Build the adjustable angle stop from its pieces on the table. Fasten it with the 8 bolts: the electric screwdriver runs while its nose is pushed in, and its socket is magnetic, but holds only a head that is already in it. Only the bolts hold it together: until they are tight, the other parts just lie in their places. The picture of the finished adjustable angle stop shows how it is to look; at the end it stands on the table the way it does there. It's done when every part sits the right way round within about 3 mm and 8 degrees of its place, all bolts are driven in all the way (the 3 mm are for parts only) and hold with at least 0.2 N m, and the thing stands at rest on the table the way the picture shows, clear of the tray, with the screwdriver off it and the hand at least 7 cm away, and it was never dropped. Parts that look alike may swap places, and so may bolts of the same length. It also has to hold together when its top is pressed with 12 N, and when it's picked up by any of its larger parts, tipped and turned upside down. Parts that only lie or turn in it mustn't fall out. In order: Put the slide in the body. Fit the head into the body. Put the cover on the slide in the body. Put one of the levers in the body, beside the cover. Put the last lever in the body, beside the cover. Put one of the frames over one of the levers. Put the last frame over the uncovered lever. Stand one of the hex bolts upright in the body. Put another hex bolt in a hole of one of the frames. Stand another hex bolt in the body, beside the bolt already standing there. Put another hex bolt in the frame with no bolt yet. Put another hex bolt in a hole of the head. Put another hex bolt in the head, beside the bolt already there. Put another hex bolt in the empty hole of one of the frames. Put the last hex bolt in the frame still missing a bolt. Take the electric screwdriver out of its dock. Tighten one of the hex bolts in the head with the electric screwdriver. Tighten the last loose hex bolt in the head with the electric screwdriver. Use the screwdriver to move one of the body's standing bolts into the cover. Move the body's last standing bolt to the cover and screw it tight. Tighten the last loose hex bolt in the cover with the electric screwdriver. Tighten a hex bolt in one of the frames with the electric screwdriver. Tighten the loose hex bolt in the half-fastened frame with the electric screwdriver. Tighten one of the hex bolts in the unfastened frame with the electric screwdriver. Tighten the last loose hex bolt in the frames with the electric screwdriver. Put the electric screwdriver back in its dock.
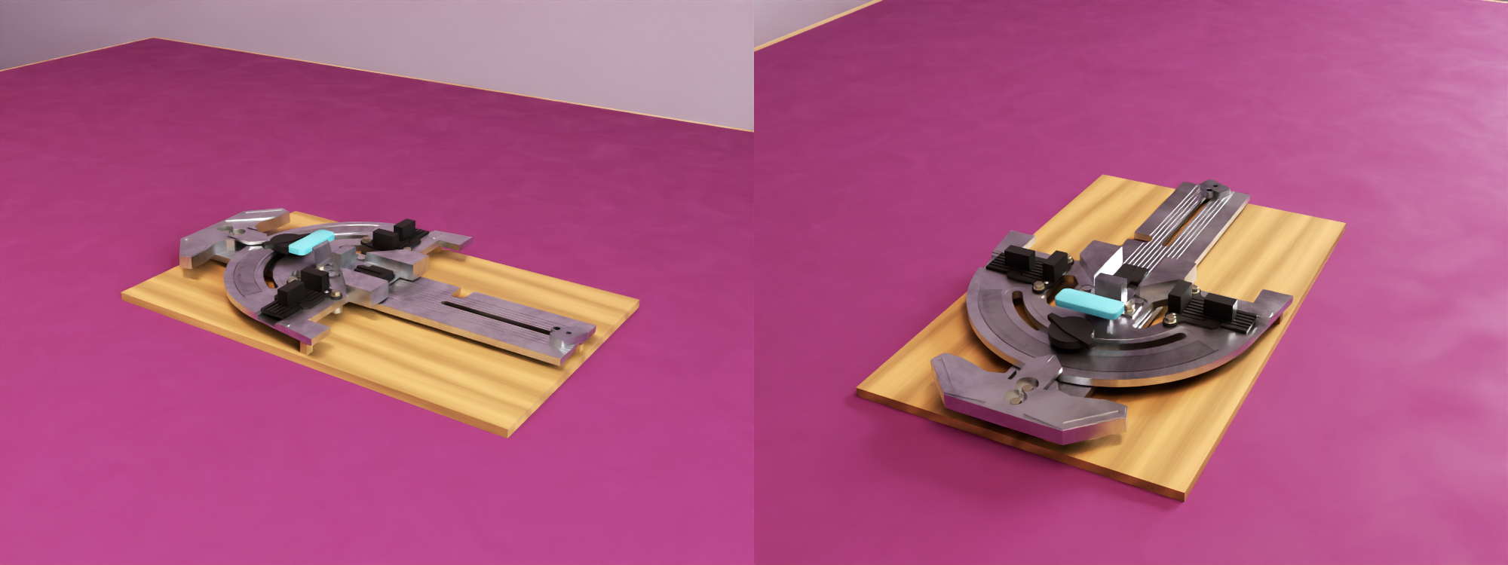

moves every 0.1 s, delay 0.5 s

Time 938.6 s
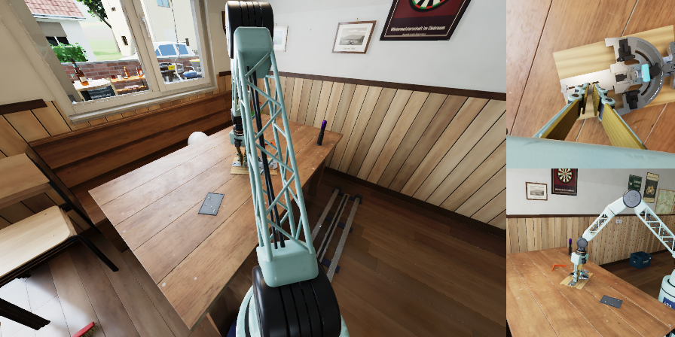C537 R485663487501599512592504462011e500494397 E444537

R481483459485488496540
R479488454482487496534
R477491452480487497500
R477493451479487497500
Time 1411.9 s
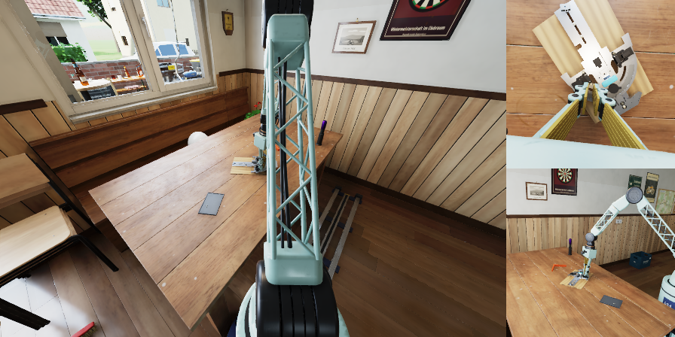C537 R517662476492599507567500574011e524488394 E444537

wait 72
R500497500
R500491501
R498481498501500500500
R493470492502501500500
R486465482502501500500
R478470471501500500500
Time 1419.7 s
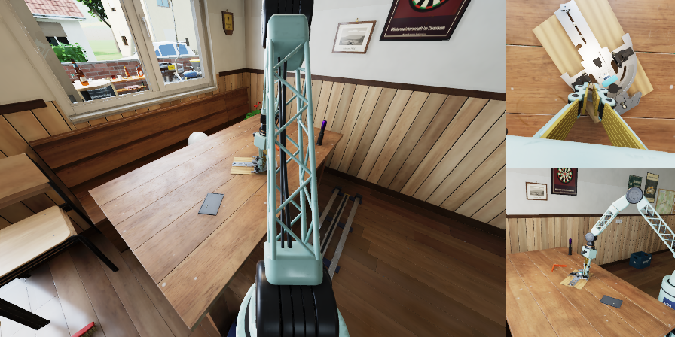C537 R517661476492599507567500574011e524488393 E444537

R474482466
R475494468498499500500
R480504475
R486507483496500501500
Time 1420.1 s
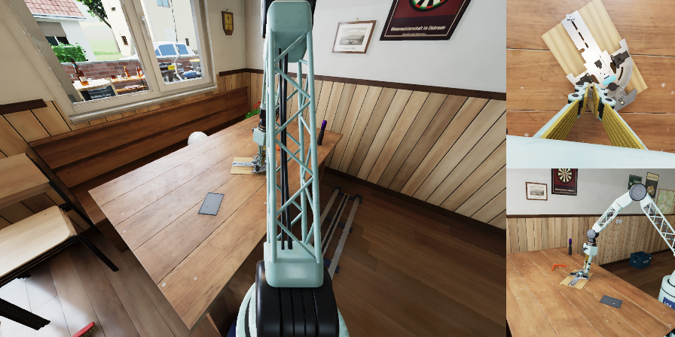C537 R513648471492599511568497573011e522479384 E444537

R492506489496500501500
R496504495
R499501499
hold
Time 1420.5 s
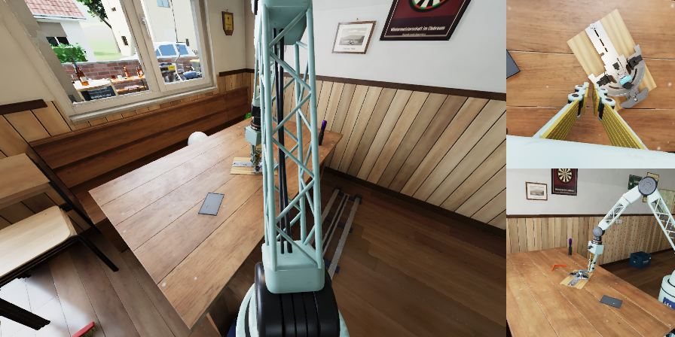C537 R504646459493599511568497574011e516472374 E444537

hold
hold
hold
hold
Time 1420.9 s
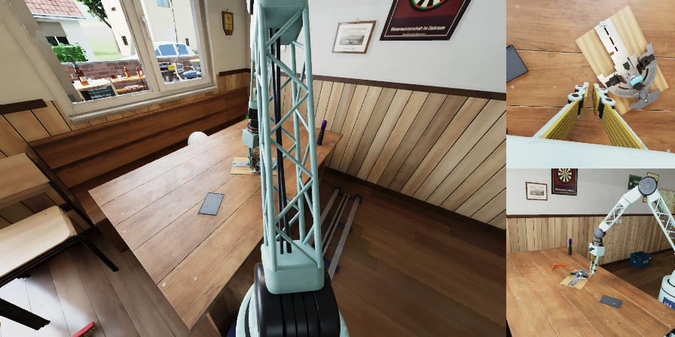C537 R502647456492599508568499574011e515472375 E444537

hold
B500498500
B499491500
B499480500
B498469500
B497460500
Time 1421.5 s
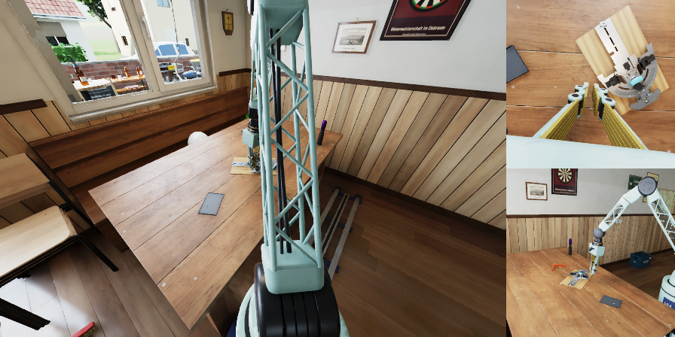C537 R502647457492599507568500574011e515472375 E444537

B497453499
B497446499
B496441500
B496438500
